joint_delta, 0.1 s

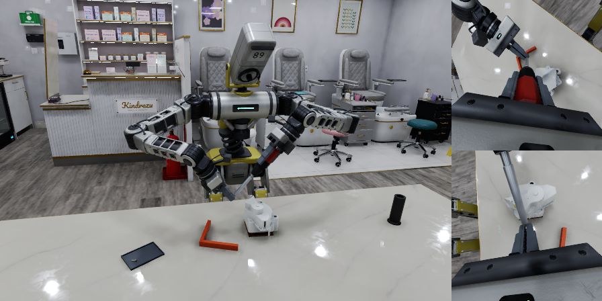R joints 65 55 -72 102 -76 64 -52, 439 -136 141, 0 62 -79, 100 0 0, 3. L joints 83 32 -74 100 -78 67 95, 440 -21 263, 0 -64 -77, -50 67 -55, 33. Torso joints 393. Base. Camera 1327 -342 645, -92 19 -34, 20 98 1

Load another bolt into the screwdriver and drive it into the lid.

R502498503503505498502497 L497499498502496494502490 B500500500
